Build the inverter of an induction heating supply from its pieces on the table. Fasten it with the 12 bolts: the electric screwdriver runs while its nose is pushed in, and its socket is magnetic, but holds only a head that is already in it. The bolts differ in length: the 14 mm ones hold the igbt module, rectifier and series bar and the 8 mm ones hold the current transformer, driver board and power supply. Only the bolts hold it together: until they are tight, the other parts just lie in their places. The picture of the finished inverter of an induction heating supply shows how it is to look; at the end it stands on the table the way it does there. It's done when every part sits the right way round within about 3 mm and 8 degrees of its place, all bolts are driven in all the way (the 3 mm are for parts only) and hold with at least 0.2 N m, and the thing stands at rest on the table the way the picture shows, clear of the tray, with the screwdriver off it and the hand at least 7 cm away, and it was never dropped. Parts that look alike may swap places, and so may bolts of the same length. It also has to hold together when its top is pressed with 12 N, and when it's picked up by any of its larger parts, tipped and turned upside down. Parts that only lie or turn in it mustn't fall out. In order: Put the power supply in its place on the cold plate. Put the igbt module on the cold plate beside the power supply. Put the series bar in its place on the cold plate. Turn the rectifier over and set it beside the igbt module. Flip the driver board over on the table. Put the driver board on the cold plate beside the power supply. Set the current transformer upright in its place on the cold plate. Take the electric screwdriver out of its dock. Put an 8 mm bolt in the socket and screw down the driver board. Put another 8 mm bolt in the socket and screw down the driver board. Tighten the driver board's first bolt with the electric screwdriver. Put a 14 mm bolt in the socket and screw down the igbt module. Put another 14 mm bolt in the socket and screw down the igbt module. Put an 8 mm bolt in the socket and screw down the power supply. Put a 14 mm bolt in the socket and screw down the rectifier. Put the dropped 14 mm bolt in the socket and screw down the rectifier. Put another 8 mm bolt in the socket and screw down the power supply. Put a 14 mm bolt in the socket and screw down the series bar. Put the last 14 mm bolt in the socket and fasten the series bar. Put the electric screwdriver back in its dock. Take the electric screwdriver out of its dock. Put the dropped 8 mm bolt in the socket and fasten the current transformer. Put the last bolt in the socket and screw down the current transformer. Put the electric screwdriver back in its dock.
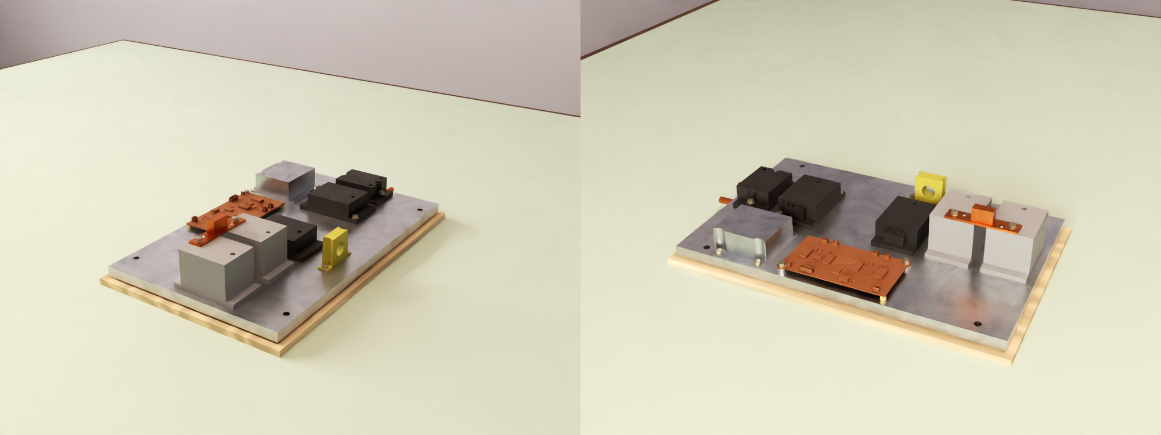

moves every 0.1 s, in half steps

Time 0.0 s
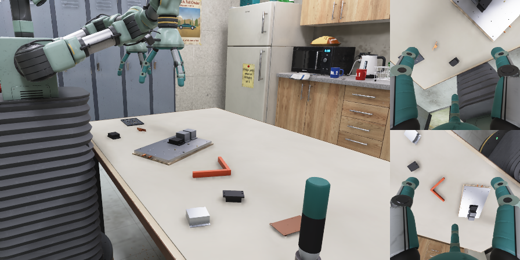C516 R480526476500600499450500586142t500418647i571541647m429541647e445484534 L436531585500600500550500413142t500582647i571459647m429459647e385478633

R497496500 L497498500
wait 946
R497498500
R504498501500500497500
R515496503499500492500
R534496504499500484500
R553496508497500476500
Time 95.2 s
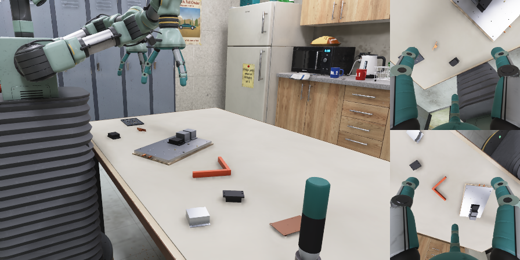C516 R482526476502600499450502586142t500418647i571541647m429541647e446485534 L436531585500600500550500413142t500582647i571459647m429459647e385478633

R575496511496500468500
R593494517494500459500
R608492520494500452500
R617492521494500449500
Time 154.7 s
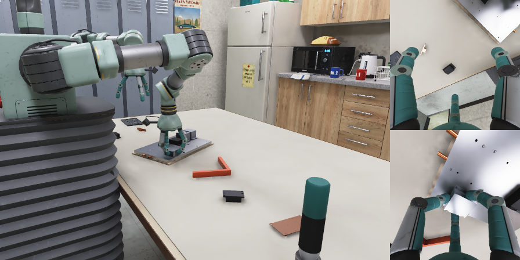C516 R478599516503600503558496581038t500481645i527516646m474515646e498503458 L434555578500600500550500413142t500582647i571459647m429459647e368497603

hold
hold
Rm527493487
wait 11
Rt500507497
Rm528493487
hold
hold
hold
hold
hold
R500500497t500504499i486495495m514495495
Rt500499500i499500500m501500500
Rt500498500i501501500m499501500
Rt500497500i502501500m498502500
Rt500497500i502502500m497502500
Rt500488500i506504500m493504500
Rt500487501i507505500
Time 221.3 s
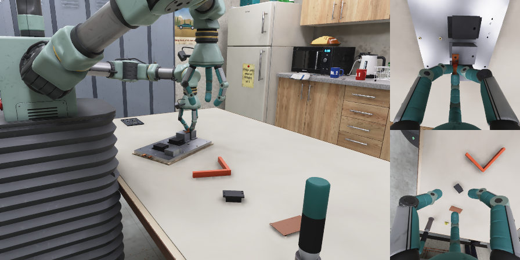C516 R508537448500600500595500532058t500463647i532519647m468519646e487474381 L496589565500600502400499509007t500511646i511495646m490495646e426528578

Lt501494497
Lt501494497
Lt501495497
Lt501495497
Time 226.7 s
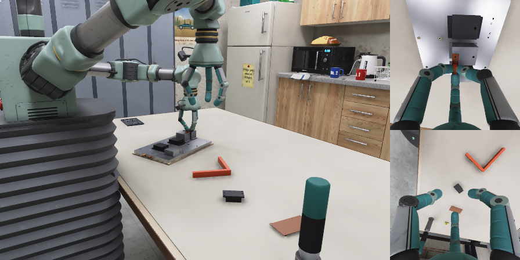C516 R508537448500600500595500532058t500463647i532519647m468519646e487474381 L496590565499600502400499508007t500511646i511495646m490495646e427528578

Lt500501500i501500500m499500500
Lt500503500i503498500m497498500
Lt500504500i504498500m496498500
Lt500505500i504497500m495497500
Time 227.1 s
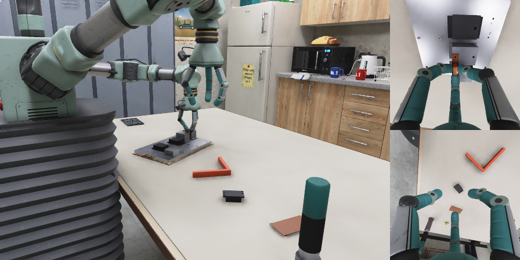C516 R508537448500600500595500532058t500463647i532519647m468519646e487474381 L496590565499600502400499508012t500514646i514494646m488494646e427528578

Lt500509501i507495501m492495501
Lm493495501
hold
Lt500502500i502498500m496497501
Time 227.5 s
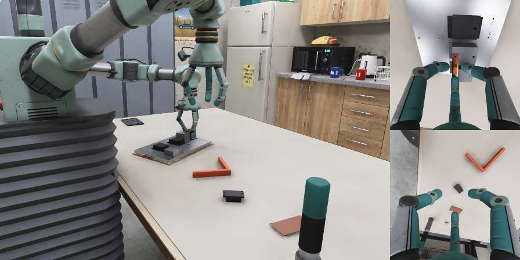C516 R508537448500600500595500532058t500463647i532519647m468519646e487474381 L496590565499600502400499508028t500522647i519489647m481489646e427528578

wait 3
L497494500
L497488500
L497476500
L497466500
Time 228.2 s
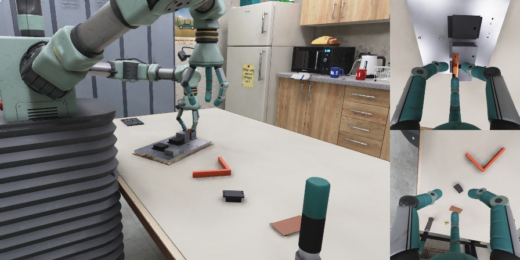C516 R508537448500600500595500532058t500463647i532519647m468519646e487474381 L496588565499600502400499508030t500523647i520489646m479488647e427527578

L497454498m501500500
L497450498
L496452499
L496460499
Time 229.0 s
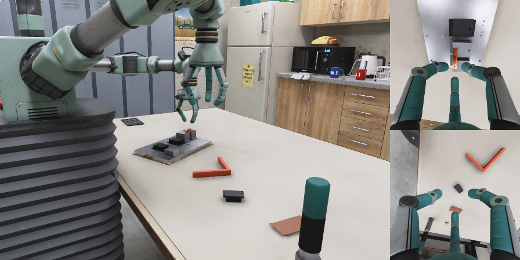C516 R508537448500600500595500532058t500463647i532519647m468519646e487474381 L496578565499600502400499508030t500523647i520489646m480488647e427521579

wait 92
R497498500t500503500i497498500m503498500
R500506497500502500500t500508498i491495498m509495498
R502516497500504500500t500517495i479488493m520488493
R507534493500508500500t500523491i472484487m528484487
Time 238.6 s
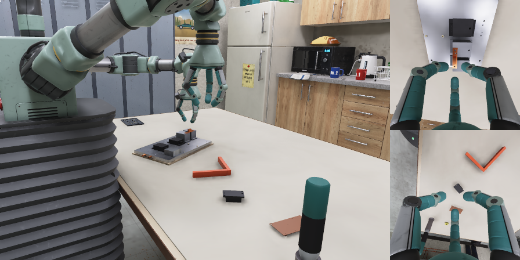C516 R509538448500600500595500531029t500476643i519511643m481511643e488475380 L496578565499600502400499508030t500523647i520489646m480488647e427521579

R512550489500512500500t500494502i506504502m494504502
R518570485500518500500
R523586482500520500500e524566490
R525600478500524500500
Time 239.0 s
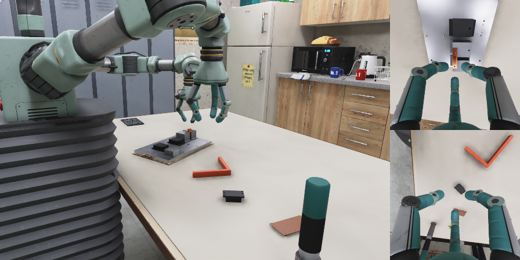C516 R511548446500600500597500523047t500467646i527516646m473516646e490481379 L496578565499600502400499508030t500523647i520489646m480488647e427521579

R527608475500526500500
R530612475500526500500
R529612476500526500500e521572495
R526612477500526500500
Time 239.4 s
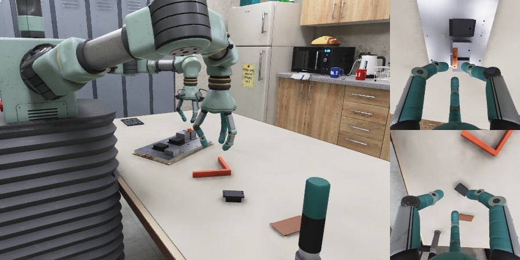C516 R517566442499600500600501510052t500466647i529517646m471517646e493493377 L496578565499600502400499508030t500523647i520489646m480488647e427521579

R525608478500524500500
R521602481501520498500
R516594484501516498500
R510582490501512498500
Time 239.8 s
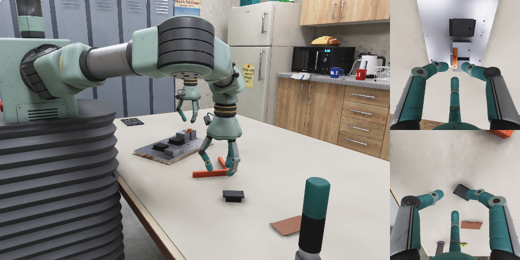C516 R521585439499600500600501497052t500466647i529517646m471517646e495502376 L496578565499600502400499508030t500523647i520489646m480488647e427521579

R505570493
R502556497
R498544499
R498530499
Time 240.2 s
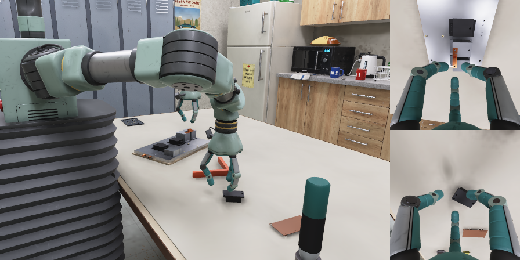C516 R522594438499600500600501494052t500466647i529517646m471517646e497507377 L496578565499600502400499508030t500523647i520489646m480488647e427521579

R497518500
R497508500
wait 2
R497498500
hold
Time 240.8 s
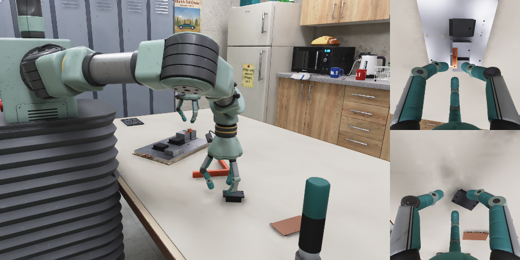C516 R522596438499600501600501494052t500466647i529517646m471517646e497509378 L496578565499600502400499508030t500523647i520489646m480488647e427521579

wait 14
R497498500
R497502500
R497508500498500499500
R496516502
R496520502
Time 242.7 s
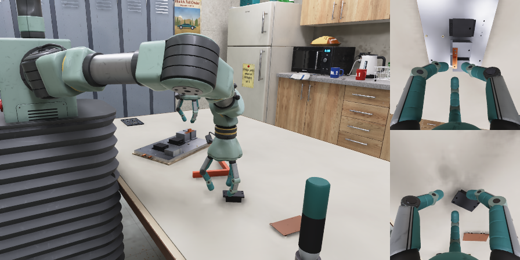C516 R521598438500600500600500495052t500466647i529517646m471517646e497509378 L496578565499600502400499508030t500523647i520489646m480488647e427521579

R496522502
R497518500
R497514500
R497508500
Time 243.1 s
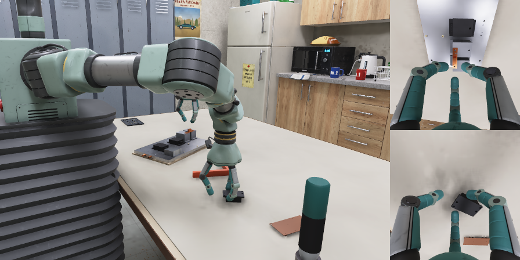C516 R521601438500600500600500495052t500466647i529517646m471517646e498511379 L496578565499600502400499508030t500523647i520489646m480488647e427521579

hold
hold
R497498500t500501500
Rt500505500i496497500m504498500
hold
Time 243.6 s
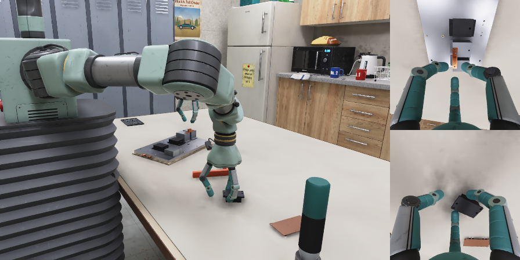C516 R521602438500600500600500495051t500467647i529517646m471517646e498512379 L496578565499600502400499508030t500523647i520489646m480488647e427521579

Rt500505500
Rt500505500i496498500m503498500
Rt500505500i496498500m503498500
Rt500505500i496498500m503498500
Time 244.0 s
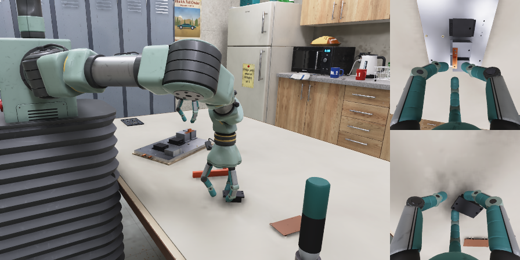C516 R521602438500600500600500495040t500474647i524514646m475515646e498512379 L496578565499600502400499508030t500523647i520489646m480488647e427521579

Rt500505500i500501500m499500500
Rt500505500i501501500
Rt500505500
Rt500505500
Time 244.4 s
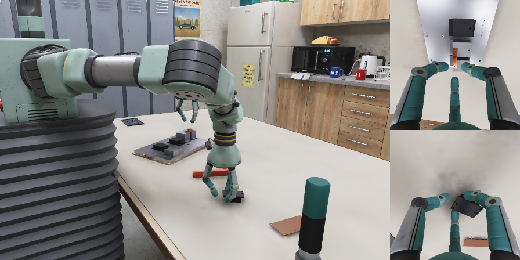C516 R521602438500600500600500495036t500480647i524514647m475514646e498512379 L496578565499600502400499508030t500523647i520489646m480488647e427521579

Rt500505500
Rt500505500
Rt500505500
Rt500505500
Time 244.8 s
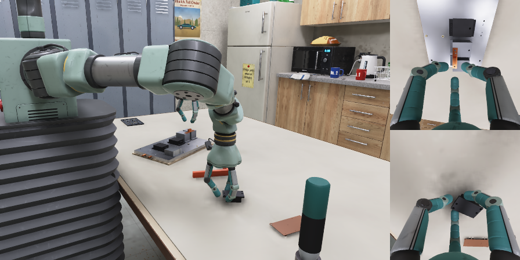C516 R521602438500600500600500495031t500487647i525514647m475514646e498512379 L496578565499600502400499508030t500523647i520489646m480488647e427521579

Rt500505500
Rt500505500
Rt500505500
Rt500502499i496498499m503499500
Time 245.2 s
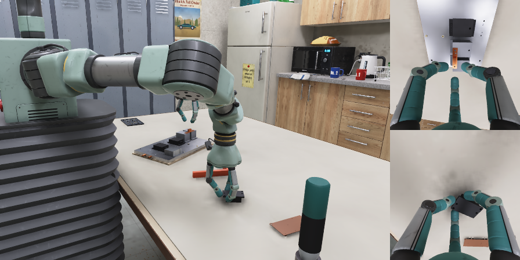C516 R521602438500600500600500495027t500493647i525514647m474514646e498512379 L496578565499600502400499508030t500523647i520489646m480488647e427521579

Rt500507496i489494496m510494497
Rt500511493i482490492m517490493
Rt500512493i481490492m519490492
hold
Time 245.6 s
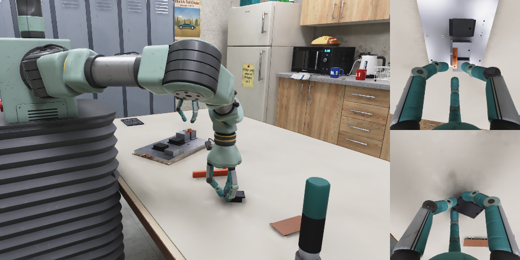C516 R521602438500600500600500495021t500496645i522511646m477512646e498512379 L496578565499600502400499508030t500523647i520489646m480488647e427521579

hold
Ri482493492
hold
Rt500509495m518492492
hold
hold
Ri482494492
hold
Ri481494492
hold
hold
Rt500508495
Rm519492491
hold
hold
Rt500508496
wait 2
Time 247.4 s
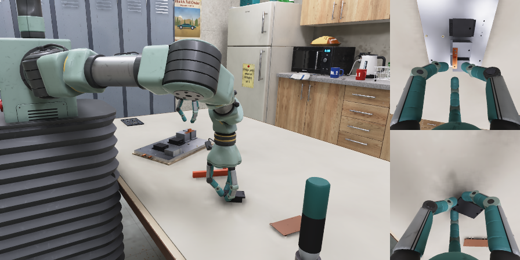C516 R521602438500600500600500495020t500497645i522511646m477512646e498512379 L496578565499600502400499508030t500523647i520489646m480488647e427521579

Ri481494491
hold
R497494500i480495491 L496496499498502499500t500508500i507496500m493496500
R497488500m519493491 L492494497495506497500t500516500i513492500m486493500
R496480502 L487490494492512494500
R496468502m520493491 L481484492485520490500
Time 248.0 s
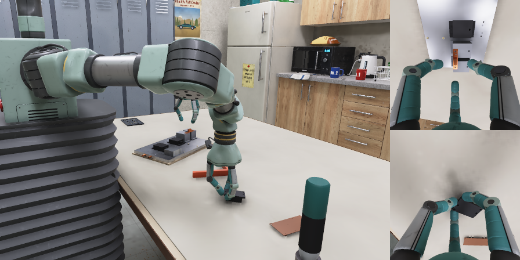C516 R521601438500600500600500494020t500497645i521512646m476512646e498511379 L495578564501600500401501512057t500537647i531482646m468482647e426522580

R495456507502502501500t500507496 L473478486480528483500
R491446513507506505500i481493491 L468474480473538479500
R484440523513510509500 L463470476470546474500
R478436536521514515500m521494491 L459466471466550469500
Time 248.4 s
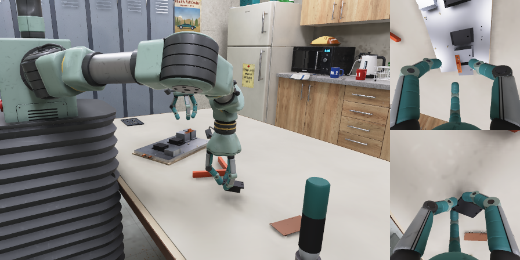C516 R520593441497600504600503491020t500497645i521512646m477512646e497509377 L491574560511598485406515531061t500539647i533481646m466481647e418524586

R471438548529520521500 L456466472465552463500
R464442562537524528500 L455464471464552460500
R458446573542528534500t500506496 L455464471467552457500
R455450581544530538500t500506497 L455464471469550454500
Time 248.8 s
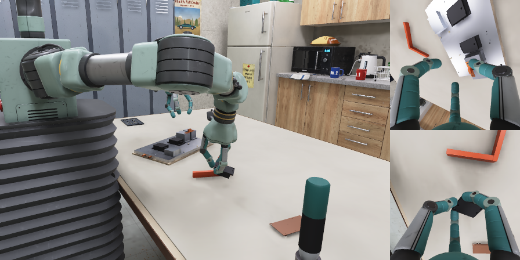C516 R514584451484596525596521481020t500497644i521512646m477513646e495509374 L484569555524589462424542551061t500539647i533481646m466481647e405531594

R456452584547532541500 L455464471471548450500
R453452584546530542500 L455464471474546447500
R453450584545530547500i480494491 L456464469475544446500
R452450586544528548500 L457466467476542444500
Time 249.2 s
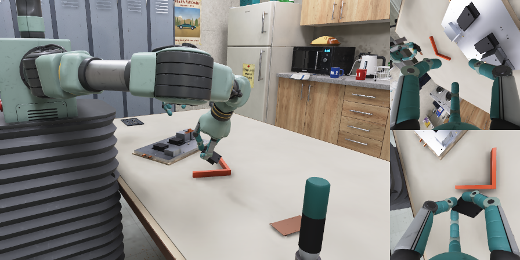C516 R507578464471583548586545474020t500497645i521512646m477512646e495514373 L479563550534576445450564558061t500539647i533481646m466481647e393539597

R452452586543526550500 L457466467475540441500
R452454586542524551500e508538513 L457466467478536438500
R449454586541522553500 L457466467479532436500
R451454588540520555500t499505497 L457468467480528435500
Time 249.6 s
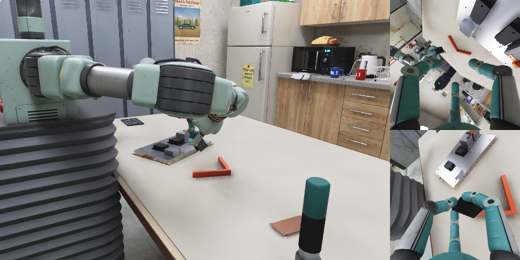C516 R498569480457556571563575478020t500497645i521512646m477512646e496520374 L472557543543553427492583555061t500539647i533481646m466481647e382548598

R449454586539516556500 L461470468482526439500
R450454585539514556500 L467476467484520442500
R452454586537512558500 L478482465487516452500
R451454588539510559500 L489488460489512463500
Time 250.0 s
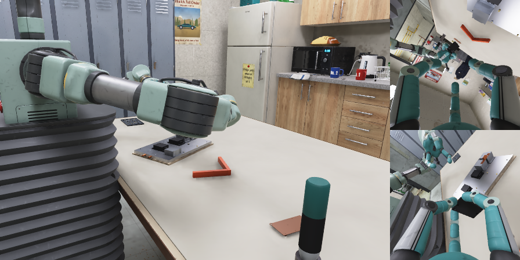C516 R490561494450526583535593492020t500497645i521512646m477512646e497530379 L467553538548533418523585548061t500539647i533481646m466481647e374557596

R451456588537508558500 L499494460492508473500
R453458584536504557500 L507500459
R458462578534502553500e496592565 L510504461
R463466567528500547500 L513504468
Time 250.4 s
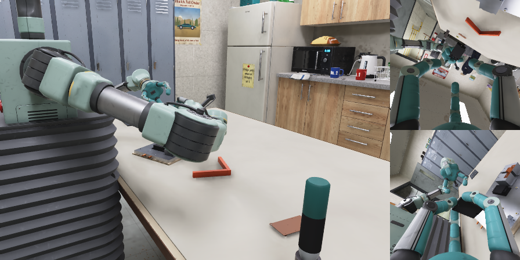C516 R483554508449494586505599510020t500497645i521512646m477512646e498544388 L469553532548526416532584545061t500539647i533481646m466481647e375563593

R468472553522500538500m521494490 L511504474
R475480539518500527500 L508504481
R483486525512500518500t499504498m521494491 L505502486
Rt499504498
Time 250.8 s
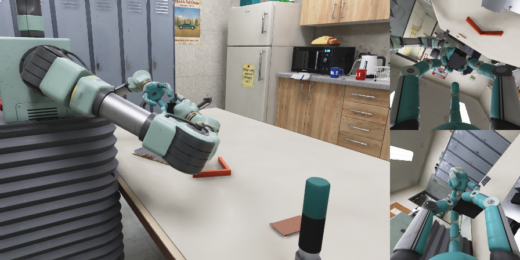C516 R480551514451479585491598518020t500497645i521512646m477512646e497553395 L470554529548526416532584544061t500539647i533481646m466481647e377563591

Rt499504498
Rt499504498
Rt499504498
Rt499504498
Rt499504498
Rt499504498
Rt499504498
Rt499504498
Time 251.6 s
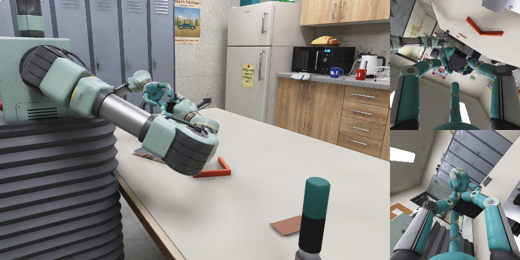C516 R480550515451477584489597520020t500496645i521512646m477512646e496555396 L470554529548526416532584545061t500539647i533481646m466481647e378563591

Rt499504498i479494490
Rt499504498
Rt499504498
Rt499504498
Rt499504498
Rt499504498
Rt499504498
Rt499504498
Rt499504498
Rt499504498
Rt499504498
Rt499504498
Rt499504498
Rt499504498i479495490
Rt499504498
Rt499504498
Rt499504498
Rt499504498
Rt499504498
Rt499504498
Rt499504498
Rt499504498
Rt499504498
Rt499504498
Rt499504498
Rt499504498
Rt499504498
Rt499504498
Rt499504498
Rt499504498
Rt499504498
Rt499504498
Rt499504498
Rt499504498
Rt499504498
Rt499504498
Rt499504498 L497496500501502498500
R498498499498500503500t499504498i479496490 L495496504503502492500
